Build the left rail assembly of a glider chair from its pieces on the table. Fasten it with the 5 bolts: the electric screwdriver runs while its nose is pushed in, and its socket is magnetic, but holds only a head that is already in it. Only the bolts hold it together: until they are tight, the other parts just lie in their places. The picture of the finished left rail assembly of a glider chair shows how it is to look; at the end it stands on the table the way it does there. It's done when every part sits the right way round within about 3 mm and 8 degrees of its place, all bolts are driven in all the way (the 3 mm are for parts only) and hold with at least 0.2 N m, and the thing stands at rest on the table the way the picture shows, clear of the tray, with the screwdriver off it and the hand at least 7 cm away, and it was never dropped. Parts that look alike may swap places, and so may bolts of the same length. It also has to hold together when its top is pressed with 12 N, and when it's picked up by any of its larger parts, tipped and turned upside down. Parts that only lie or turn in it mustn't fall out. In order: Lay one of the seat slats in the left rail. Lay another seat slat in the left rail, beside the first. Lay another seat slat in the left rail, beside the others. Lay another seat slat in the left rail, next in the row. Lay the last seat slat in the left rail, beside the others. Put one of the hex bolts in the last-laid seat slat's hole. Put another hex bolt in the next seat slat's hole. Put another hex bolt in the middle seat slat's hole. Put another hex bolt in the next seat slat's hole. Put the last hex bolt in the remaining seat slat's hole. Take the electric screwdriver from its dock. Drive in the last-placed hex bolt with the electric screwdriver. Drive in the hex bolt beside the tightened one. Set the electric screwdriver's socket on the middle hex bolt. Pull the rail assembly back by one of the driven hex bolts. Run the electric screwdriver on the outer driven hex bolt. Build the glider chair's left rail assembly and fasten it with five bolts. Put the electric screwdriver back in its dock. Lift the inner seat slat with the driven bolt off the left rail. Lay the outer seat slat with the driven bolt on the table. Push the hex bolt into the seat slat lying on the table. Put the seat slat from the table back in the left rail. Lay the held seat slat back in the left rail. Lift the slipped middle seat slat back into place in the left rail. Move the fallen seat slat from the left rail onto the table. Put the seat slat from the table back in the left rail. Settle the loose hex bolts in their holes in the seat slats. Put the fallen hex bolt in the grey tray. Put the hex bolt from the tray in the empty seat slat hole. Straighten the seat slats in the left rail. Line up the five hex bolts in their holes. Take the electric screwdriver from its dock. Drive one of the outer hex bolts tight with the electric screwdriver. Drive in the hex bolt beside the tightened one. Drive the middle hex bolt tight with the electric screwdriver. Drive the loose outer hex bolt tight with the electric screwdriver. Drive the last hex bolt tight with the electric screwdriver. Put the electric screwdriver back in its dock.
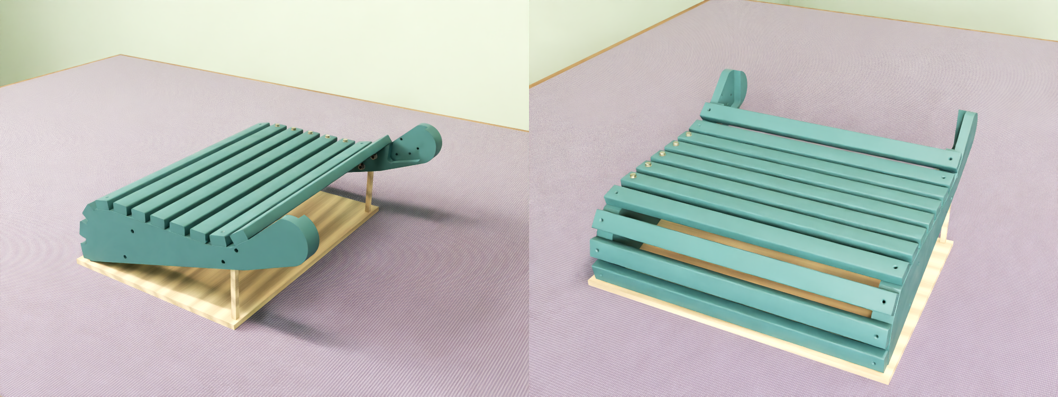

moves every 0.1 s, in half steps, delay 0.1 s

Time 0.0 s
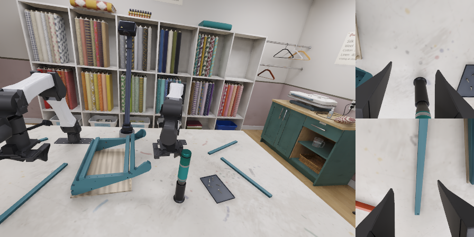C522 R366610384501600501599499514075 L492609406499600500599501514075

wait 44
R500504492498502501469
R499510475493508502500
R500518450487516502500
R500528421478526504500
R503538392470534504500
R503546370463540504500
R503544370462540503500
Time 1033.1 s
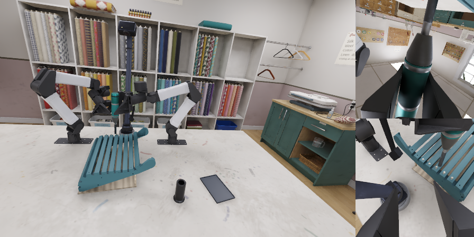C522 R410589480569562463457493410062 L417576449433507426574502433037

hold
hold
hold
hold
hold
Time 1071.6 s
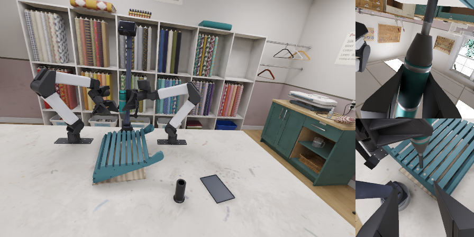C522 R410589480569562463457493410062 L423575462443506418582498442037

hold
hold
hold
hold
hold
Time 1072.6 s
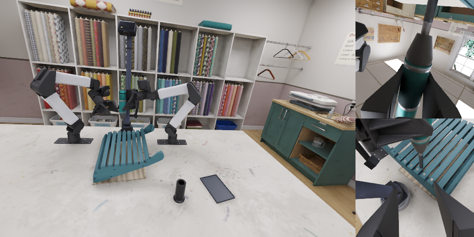C522 R410589480569562463457493410062 L423575462443506418582498442037

hold
hold
hold
hold
hold
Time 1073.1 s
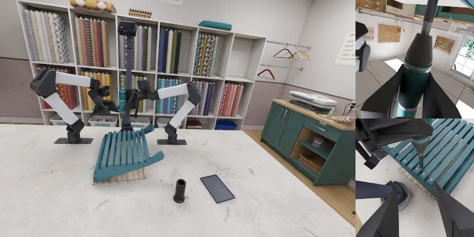C522 R410589480569562463457493410062 L423575462443506418582498442037

hold
hold
hold
hold
hold
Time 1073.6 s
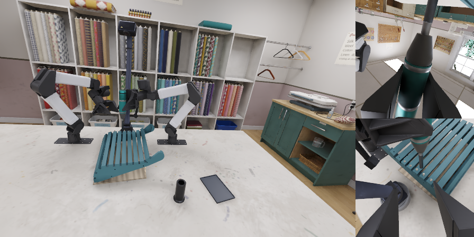C522 R410589480569562463457493410062 L423575462443506418582498442037

hold
hold
hold
hold
hold
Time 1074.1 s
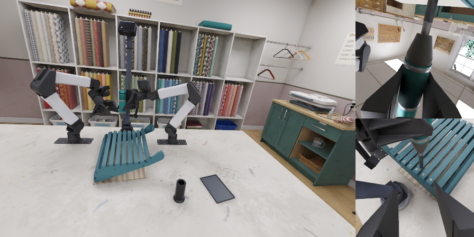C522 R410589480569562463457493410062 L423575462443506418582498442037

hold
hold
hold
hold
L502446501505498526500
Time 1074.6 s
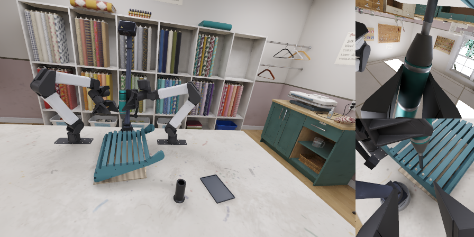C522 R410589480569562463457493410062 L423575462443506418582498442037

L503458503507500525500
L507464504508502523500
L511466505511504526500
L515466506511504526500
L514468508513504527500
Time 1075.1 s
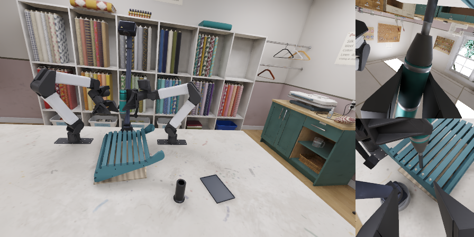C522 R410589480569562463457493410062 L423575462442506419582500442037

L512472508512504524500
hold
L504474507
hold
hold
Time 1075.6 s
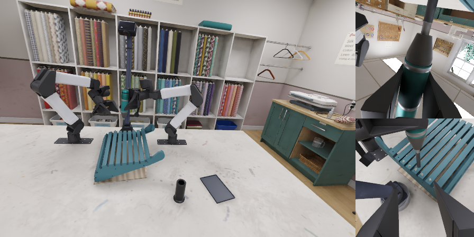C522 R410589480569562463457493410062 L425574463441507420581505441037

hold
hold
hold
hold
hold
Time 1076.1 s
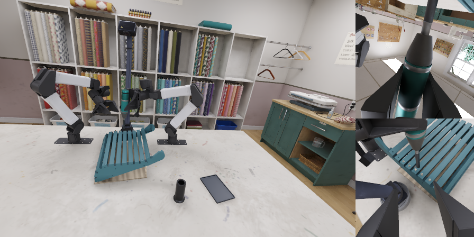C522 R410589480569562463457493410062 L425574463441507420581505441037

hold
hold
hold
hold
hold
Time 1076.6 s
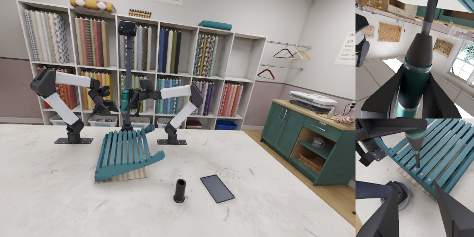C522 R410589480569562463457494410062 L425574463441507420581505441037

hold
hold
hold
hold
hold
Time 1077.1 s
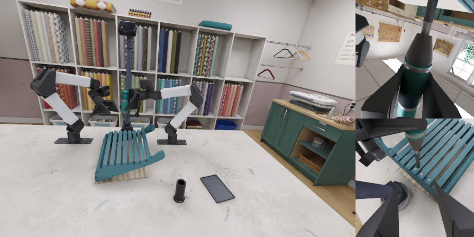C522 R410589480569562463457494410062 L425574463441507420581505441037

hold
hold
hold
hold
hold
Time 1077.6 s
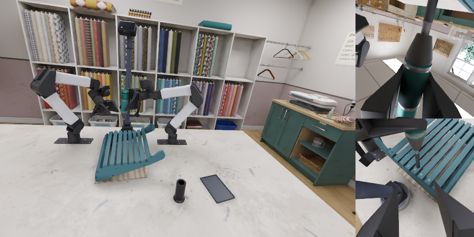C522 R410589480569562463457494410062 L425575463441507420581505441037

hold
hold
hold
hold
hold
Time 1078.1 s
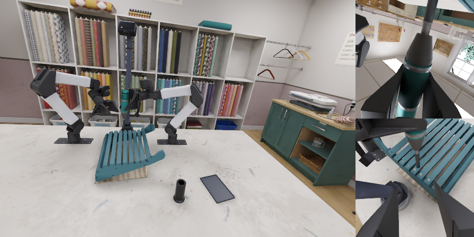C522 R410589480569562463457494410062 L425575463441507420581504441037

hold
hold
hold
hold
hold
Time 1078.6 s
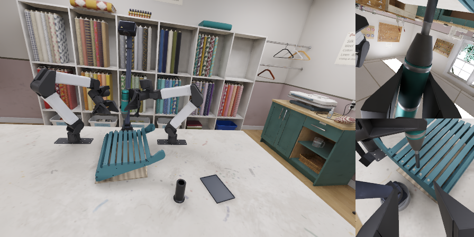C522 R410589480569562463457494410062 L425575463441507420581504441037

hold
hold
hold
hold
hold
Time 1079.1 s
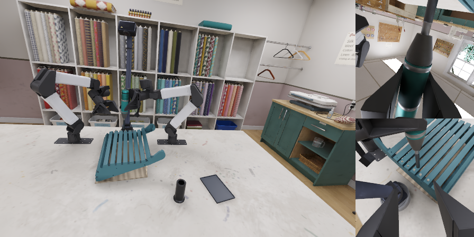C522 R410589480569562463457494410062 L425575463441507420581504441037

hold
hold
hold
hold
hold
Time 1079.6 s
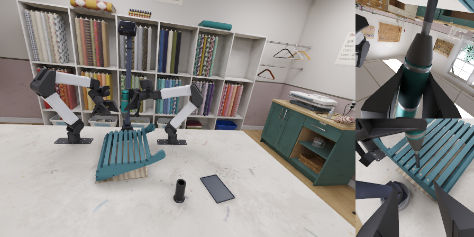C522 R410589480569562463457494410062 L425575463441507420581504441037

hold
hold
hold
hold
hold
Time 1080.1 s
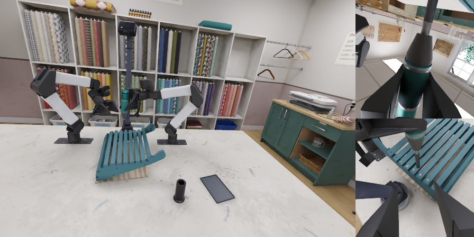C522 R410589480569562463457494410062 L425575463441507420581504441037

hold
hold
hold
hold
L500468506505500520500
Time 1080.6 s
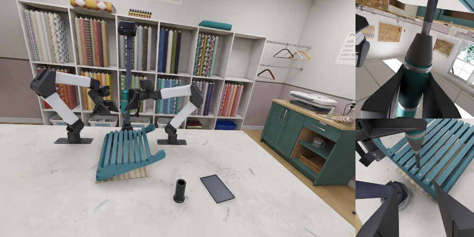C522 R410589480569562463457494410062 L425575463441507420581504441037

L504466516501494517500
L506464523499488516500
L506464521499486516500
hold
hold
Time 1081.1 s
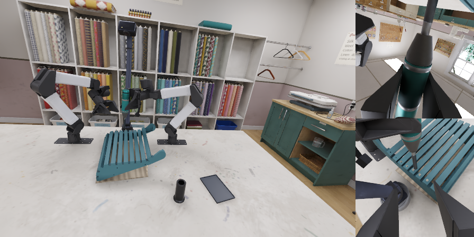C522 R410589480569562463457494410062 L426575466440507420580503440037

hold
hold
hold
hold
hold
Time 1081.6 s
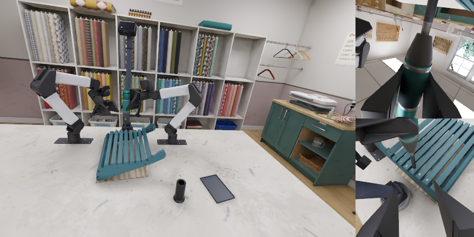C522 R410589480569562463457494410062 L427575466444507418583501444037

hold
hold
hold
hold
hold
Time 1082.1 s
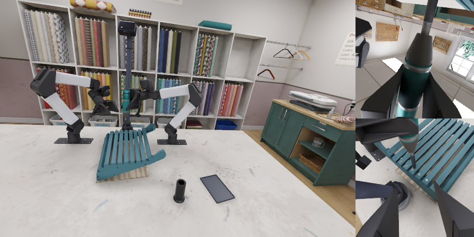C522 R410589480569562463457494410062 L427575466444507418583501444037

hold
hold
hold
hold
hold
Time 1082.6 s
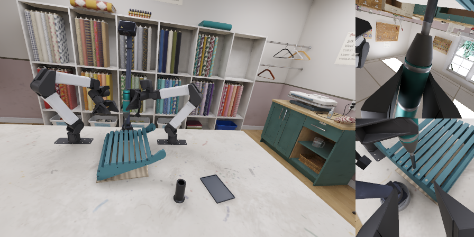C522 R410589480569562463457494410062 L427575466444507418583501444037

hold
hold
hold
hold
hold
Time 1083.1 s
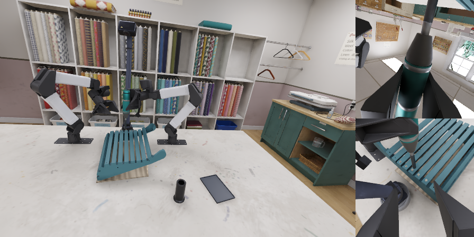C522 R410589480569562463457494410062 L427575466444507418583501444037

hold
hold
hold
hold
hold
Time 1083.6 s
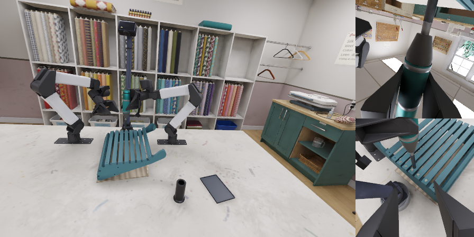C522 R410589480569562463457494410062 L427575466444507418583501444037

hold
hold
hold
hold
hold
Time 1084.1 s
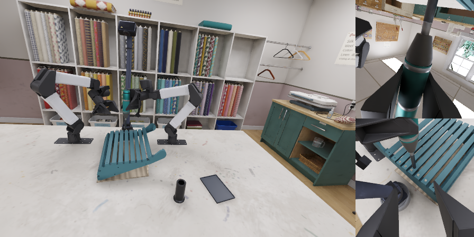C522 R410589480569562463457494410062 L427575466444507418583501444037

hold
hold
hold
hold
hold
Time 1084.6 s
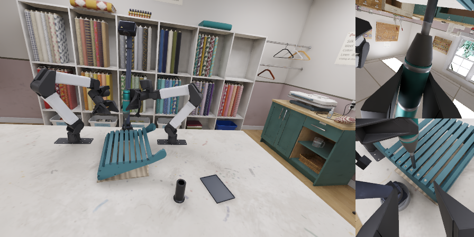C522 R410589480569562463457494410062 L427575466444507418583501444037

hold
hold
hold
hold
hold
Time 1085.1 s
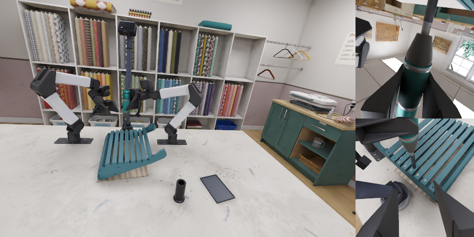C522 R410589480569562463457494410062 L427575466444507418583501444037

hold
hold
hold
hold
hold
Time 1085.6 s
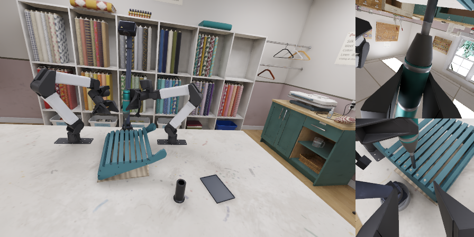C522 R410589480569562463457494410062 L427575466444507418583501444037

hold
hold
hold
hold
hold
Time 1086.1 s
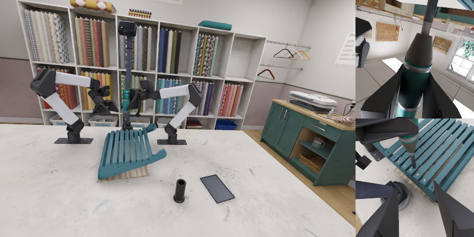C522 R410589480569562463457494410062 L427575466444507418583501444037

hold
hold
hold
hold
hold
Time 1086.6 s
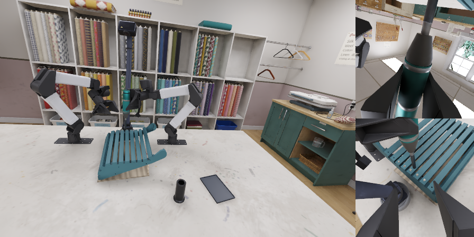C522 R410589480569562463457494410062 L427575466444507418583501444037

hold
hold
L496460505505494520500
L499462510503494518500
L500464515
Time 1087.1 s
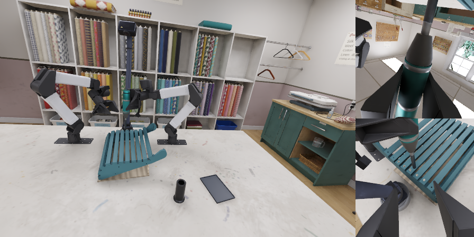C522 R410589480569562463457494410062 L427575466444507418583501444037

L501464517501494517500
L505460512503494520500
L508454507504492522500
L508452500505492524500
L507450498
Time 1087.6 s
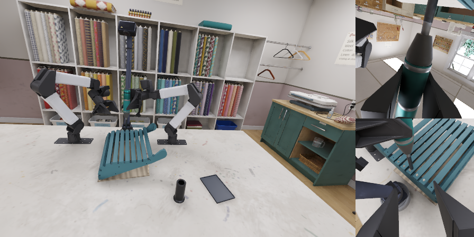C522 R410589480569562463457494410062 L427576469444506418582499443037

L507450498507494525500
hold
hold
hold
hold
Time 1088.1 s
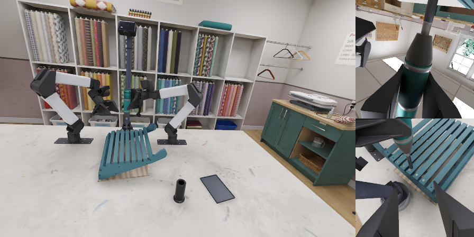C522 R410589480569562463457494410062 L427575469444506417583500444037

hold
hold
hold
hold
hold
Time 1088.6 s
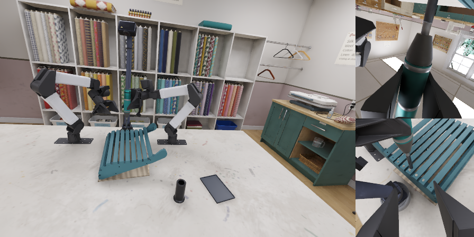C522 R410589480569562463457494410062 L427575469444506417583500444037

hold
hold
hold
hold
hold
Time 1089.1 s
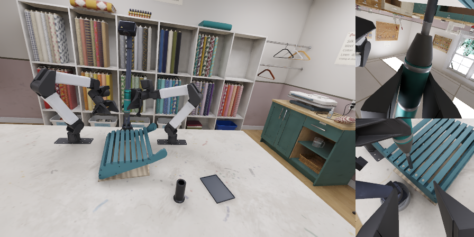C522 R410589480569562463457494410062 L427575469444506417583500444037

hold
hold
hold
hold
hold
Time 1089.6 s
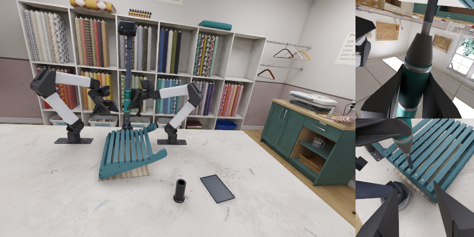C522 R410589480569562463457494410062 L427575469444506417583500444037

hold
hold
hold
hold
hold
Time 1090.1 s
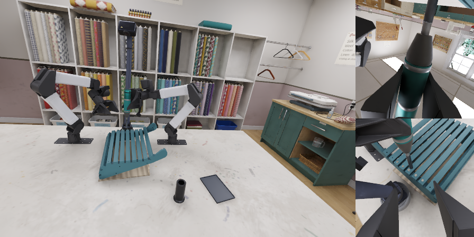C522 R410589480569562463457494410062 L427575469444506417583500444037

hold
hold
hold
hold
hold
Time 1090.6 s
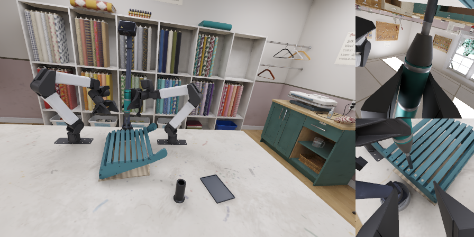C522 R410589480569562463457494410062 L427575469444506417583500444037

hold
hold
hold
hold
hold
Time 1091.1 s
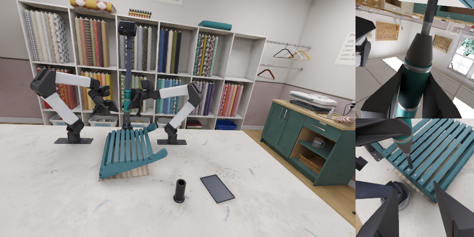C522 R410589480569562463457494410062 L427575469444506417583500444037

hold
hold
hold
hold
hold
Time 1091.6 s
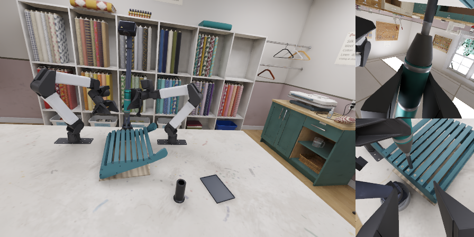C522 R410589480569562463457494410062 L427575469444506417583500444037

hold
hold
hold
hold
hold
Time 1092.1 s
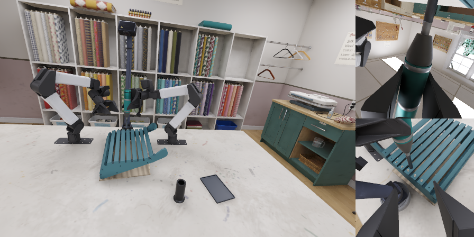C522 R410589480569562463457494410062 L427575469444506417583500444037

hold
hold
hold
hold
hold
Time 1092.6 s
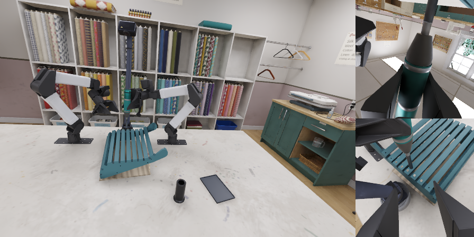C522 R410589480569562463457494410062 L427575469444506417583500444037

L504456501506494523500
L505464512503492518500
L506468521502492515500
L509466519501492517500
L509464511503492518500
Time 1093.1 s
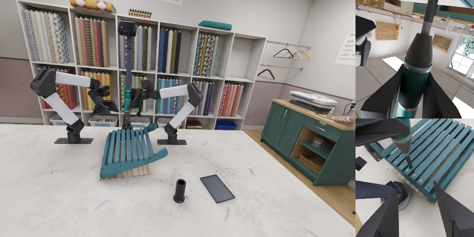C522 R410589480569562463457494410062 L428575470444506417583500444037

L508462502
L507460496
L507460496506492521500
hold
hold
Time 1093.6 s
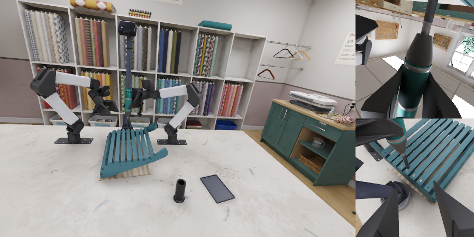C522 R410589480569562463457494410062 L429575471445505416584499445037

hold
hold
hold
hold
hold
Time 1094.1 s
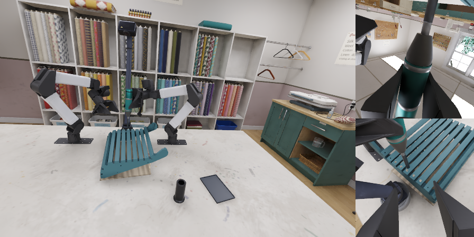C522 R410589480569562463457494410062 L429575471446505416584499446037

hold
hold
hold
hold
hold
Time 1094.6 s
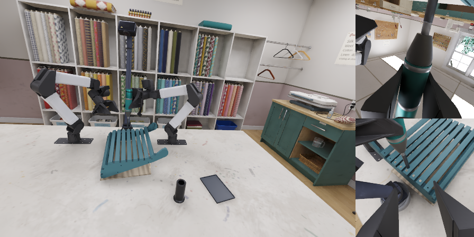C522 R410589480569562463457494410062 L429575471446505416584499446037

hold
hold
hold
hold
hold
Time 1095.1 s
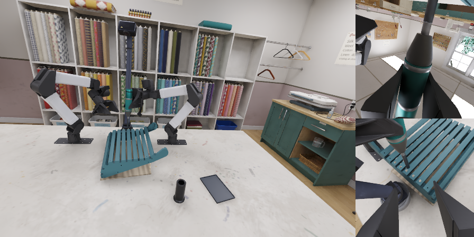C522 R410589480569562463457494410062 L429575471446505416584499446037

hold
hold
hold
hold
hold
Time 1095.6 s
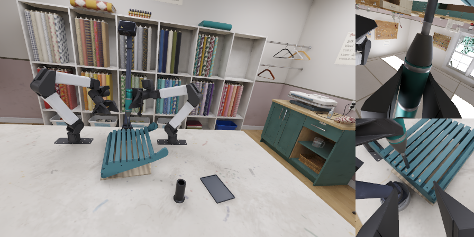C522 R410589480569562463457494410062 L429575471446505416584499446037

hold
hold
hold
hold
hold
